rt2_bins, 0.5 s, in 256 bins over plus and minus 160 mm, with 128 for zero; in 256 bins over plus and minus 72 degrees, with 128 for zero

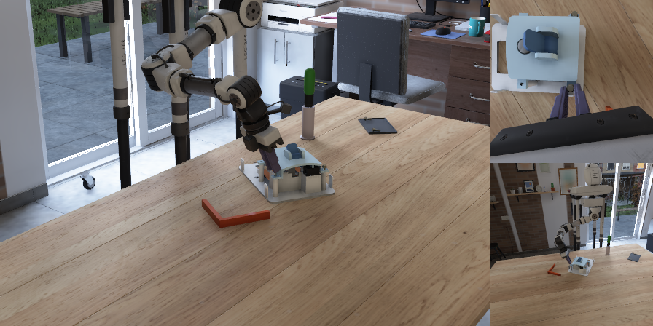R 609 -338 93, 16 34 -93, 95 -31 5, 13. Base. Camera 1583 -1710 779, -57 73 -37, 79 61 0

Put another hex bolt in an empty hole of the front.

0 129 128 126 128 128 128 254 128 128 128
